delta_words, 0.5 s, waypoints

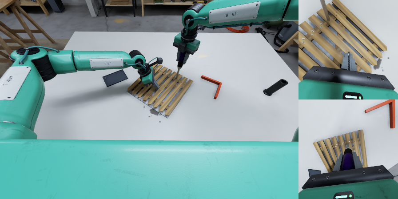R 174 431 509, 1 100 0, 76 -1 -65, 29. L 44 554 427, 50 86 -9, -6 -7 -100, 2. Base. Camera 607, 0 86 52, 100 0 0

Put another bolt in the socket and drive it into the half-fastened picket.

R down 1 tipaway 0 close 29 L right 60 down 8 near 16 tipaway 2 cw 6 tipright 15 close 2 B500500500
